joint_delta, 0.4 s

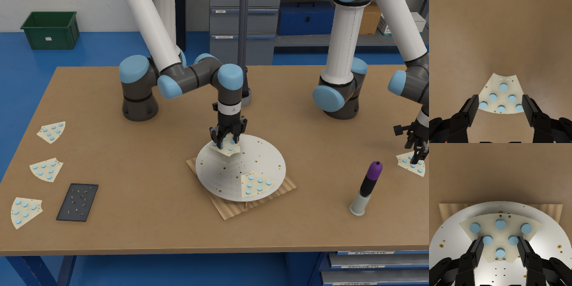R joints 34 5 126 131 90 7, 342 -68 89, 0 0 -100, -46 89 0, 57. L joints -50 -4 142 138 89 -147, 374 587 55, 0 -1 -100, -99 12 -1, 71. Camera 1305 -138 1034, -71 2 -70, 2 100 0

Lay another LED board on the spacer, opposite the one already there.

R500500499499500500491 L479529502534503429500
